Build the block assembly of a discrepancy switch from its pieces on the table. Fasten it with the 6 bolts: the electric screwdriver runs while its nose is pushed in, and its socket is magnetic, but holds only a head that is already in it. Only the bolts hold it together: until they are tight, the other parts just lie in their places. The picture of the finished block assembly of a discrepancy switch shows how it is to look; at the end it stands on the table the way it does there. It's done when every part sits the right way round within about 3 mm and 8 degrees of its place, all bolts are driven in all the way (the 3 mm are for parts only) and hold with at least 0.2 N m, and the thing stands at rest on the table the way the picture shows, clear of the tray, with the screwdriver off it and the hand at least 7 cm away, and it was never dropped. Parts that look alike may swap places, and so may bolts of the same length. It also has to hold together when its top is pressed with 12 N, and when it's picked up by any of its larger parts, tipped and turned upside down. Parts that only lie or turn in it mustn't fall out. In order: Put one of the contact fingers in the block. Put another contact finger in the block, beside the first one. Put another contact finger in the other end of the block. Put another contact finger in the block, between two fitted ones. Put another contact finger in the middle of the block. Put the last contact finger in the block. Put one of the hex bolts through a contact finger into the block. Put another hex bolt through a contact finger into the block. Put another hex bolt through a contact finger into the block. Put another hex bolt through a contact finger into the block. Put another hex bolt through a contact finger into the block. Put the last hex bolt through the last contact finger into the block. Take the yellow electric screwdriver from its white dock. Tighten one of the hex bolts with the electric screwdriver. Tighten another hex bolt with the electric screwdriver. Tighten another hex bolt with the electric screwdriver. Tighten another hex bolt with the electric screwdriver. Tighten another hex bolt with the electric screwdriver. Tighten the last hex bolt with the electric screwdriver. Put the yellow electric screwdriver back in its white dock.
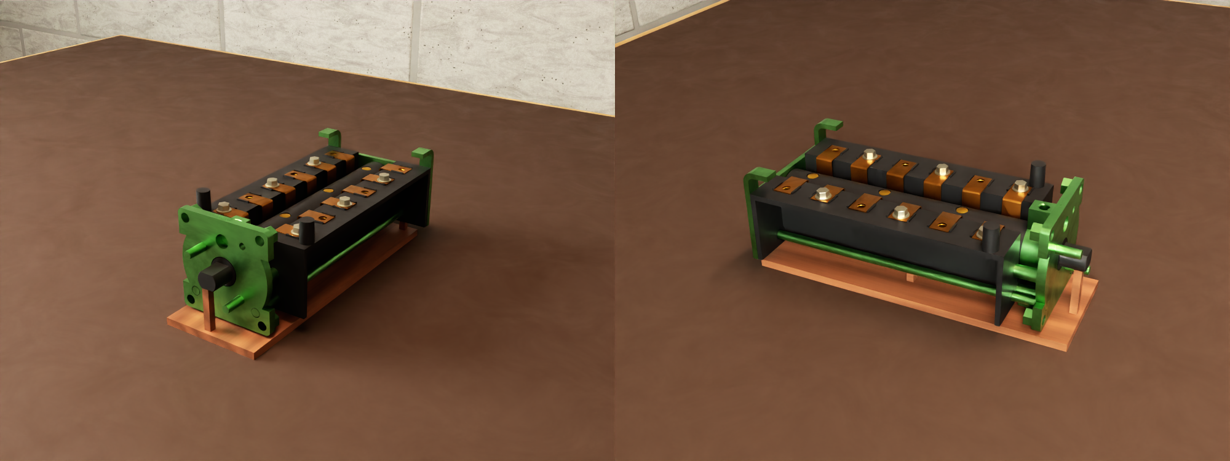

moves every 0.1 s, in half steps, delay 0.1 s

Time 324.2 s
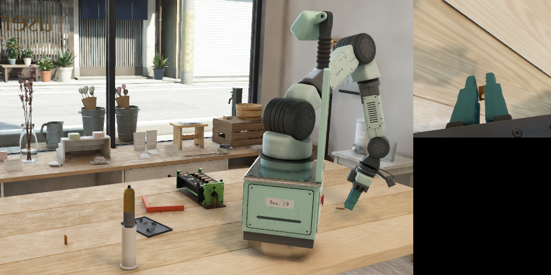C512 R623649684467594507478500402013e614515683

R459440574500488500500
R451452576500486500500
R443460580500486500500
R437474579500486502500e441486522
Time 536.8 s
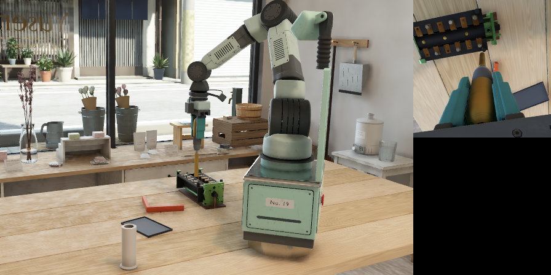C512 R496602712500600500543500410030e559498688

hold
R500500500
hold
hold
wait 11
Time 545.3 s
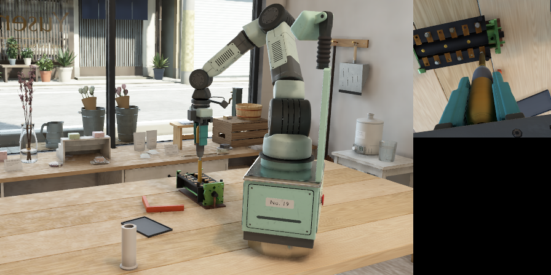C512 R498608715502600500543499410030e555498688

R500500500
R502502502
hold
hold
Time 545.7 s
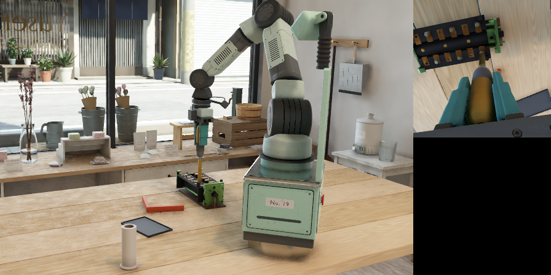C512 R498608715501600500543499410030e554497687

hold
R500500500
hold
hold
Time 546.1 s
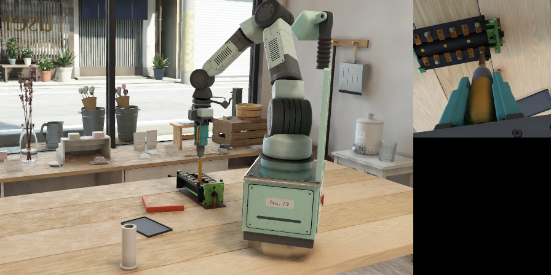C512 R498608715501600500543499410030e554497687

hold
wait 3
R502500500
R504500498
R506500498
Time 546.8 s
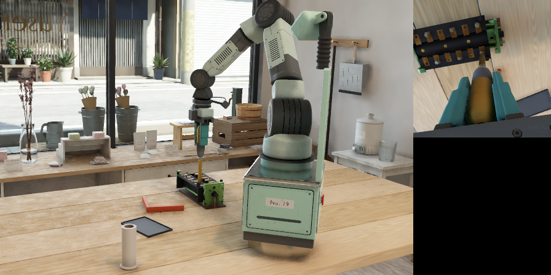C512 R498608714500600500543500410030e554497686

hold
R502500502
R498500502
R496500502
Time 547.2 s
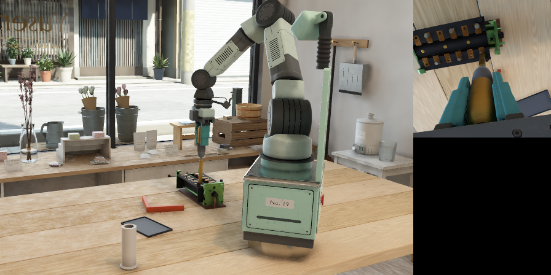C512 R499608715500600500543500410030e554497686

R496500498
hold
R498500496
R500500496
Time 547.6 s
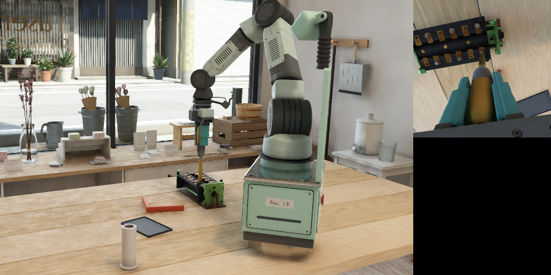C512 R498608714501600500543500410030e554496686

hold
R502500500
R500500502
R500500502
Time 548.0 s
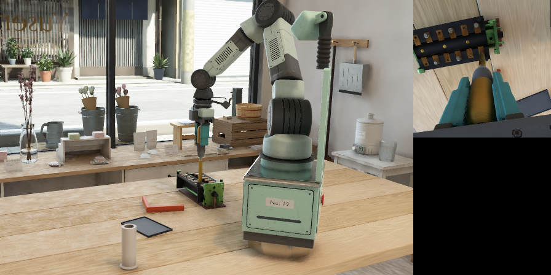C512 R499608714500600500543500410030e554496686

hold
hold
Re452476460
hold
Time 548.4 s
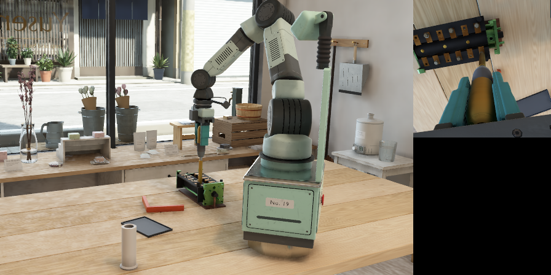C512 R499608714500600500543499410030e551495683

hold
R502492500
R500478500
R496470498
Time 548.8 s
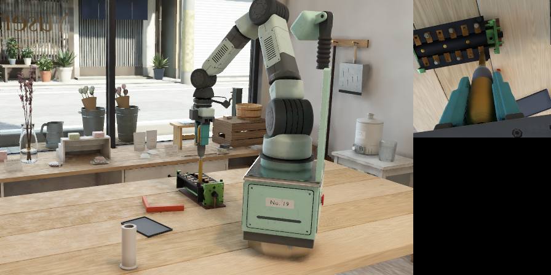C512 R499606714500600500543500410030e549493680

R490468496
R488482496
R490502496
R494510496
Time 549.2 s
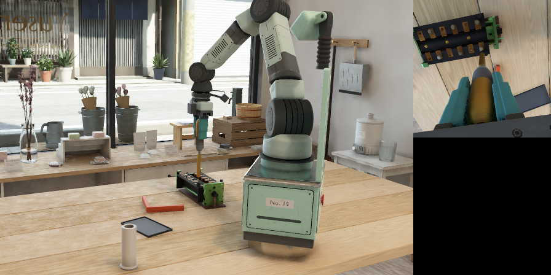C512 R497602713500600500543500410030e549492678

hold
hold
R500498500
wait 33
R500500502500494500500
R502502504500482500500
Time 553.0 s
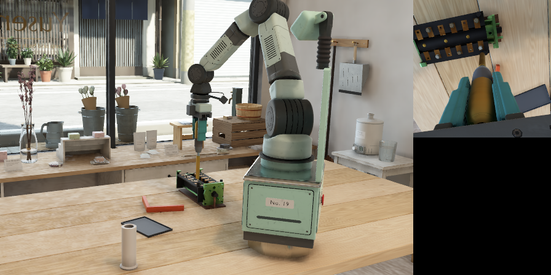C512 R496603713500600500545500411030e548492679

R508504506500474500500
R512506508500472500500
R510508508500472500500
R508510506500472500500
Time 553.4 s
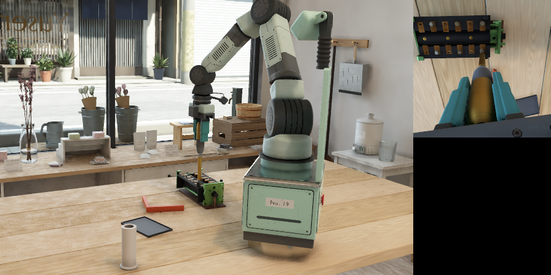C512 R498605715500600500562500421030e550493681

R506510502500478500500
R502508502
R500504500
R500504500
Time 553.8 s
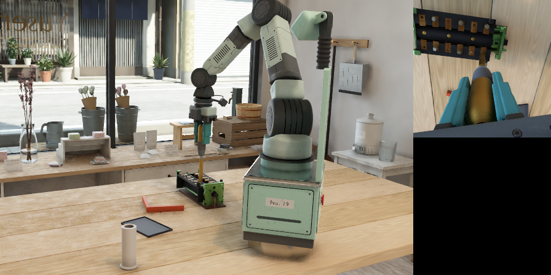C512 R499607715500600500569500428030e551494683

hold
R500502500
hold
hold
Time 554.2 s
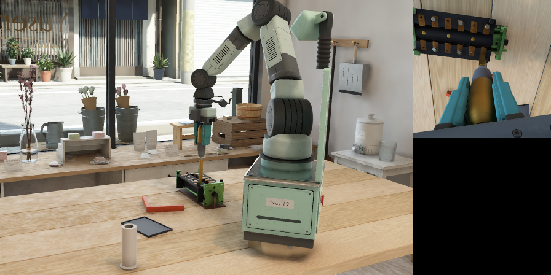C512 R499608715500600500569500428030e551494683

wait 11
R500500500
R500502502
R500504502
R500504502
R500504502
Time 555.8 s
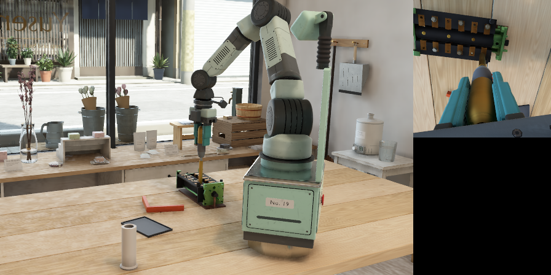C512 R499608715500600500569500428030e550495683

R500504502
hold
R500502500
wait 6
Re484494489
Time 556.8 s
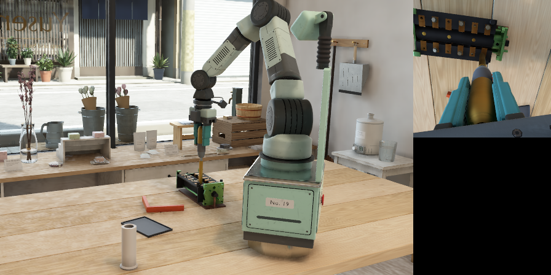C512 R499608716500600500569500428030e550495684

R500500498
hold
R500500496
R500500494
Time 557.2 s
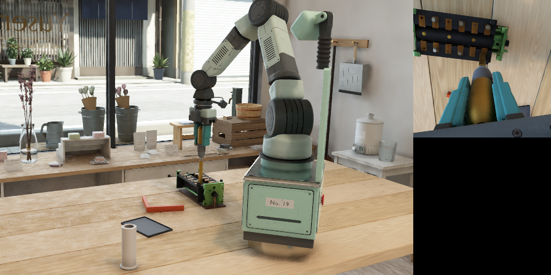C512 R499608716500600500569500428030e548494682

R500500492
R500500492
R500502492
R502502496
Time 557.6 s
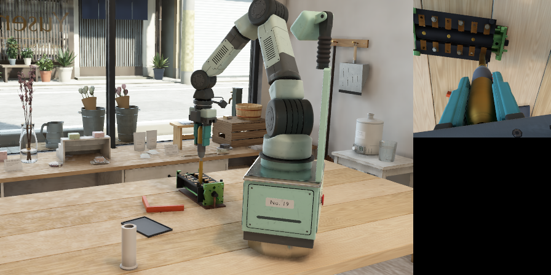C512 R499608714500600501569501428030e548494681

R502498502
R502498504
R498500504
R496500504
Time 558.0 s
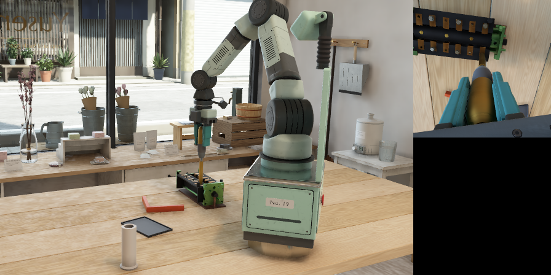C512 R499609714500600500569500428030e548494682

R496500500
R498500498
hold
hold
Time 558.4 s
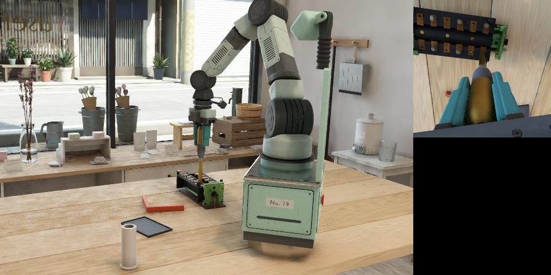C512 R498609714501600500569500428030e548494682

R502500500
hold
hold
hold
